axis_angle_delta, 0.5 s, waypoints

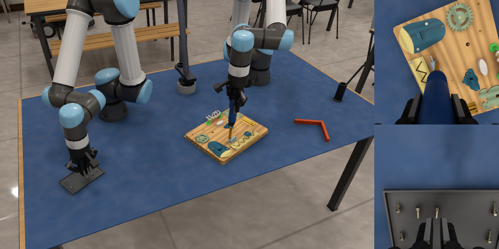R 437 -613 44, -6 -4 -100, 44 -90 0, 8. L 484 -1 210, 0 0 -100, -100 3 0, 32. Camera 1337 -579 925, -71 31 -63, 40 92 1

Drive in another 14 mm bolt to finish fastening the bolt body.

right position: 0.0 0.0 -1.2; gripper: 0.9
left position: -0.1 0.0 -0.6; rotation: -0.52 -0.84 -0.14 0.1; gripper: 0.0
